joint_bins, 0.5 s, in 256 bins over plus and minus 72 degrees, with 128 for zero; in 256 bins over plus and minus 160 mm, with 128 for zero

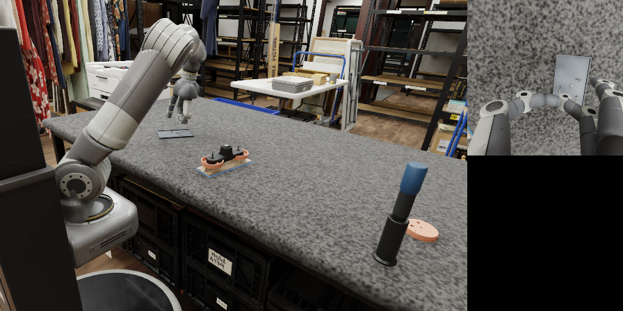R joints 40 34 75 92 -54 98 -52, 541 149 81, -12 11 -99, 51 86 4, 0, tips 0 -11 158, 30 94 176, 0 8 160, -30 95 176. Torso joints 445. Base. Camera -236 -680 427, 75 53 -40, 60 -80 7

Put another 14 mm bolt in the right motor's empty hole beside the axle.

142 113 129 138 139 113 168 0 128 128 128 128 128 128 128 128 128 128 128 128 127 128 128 128
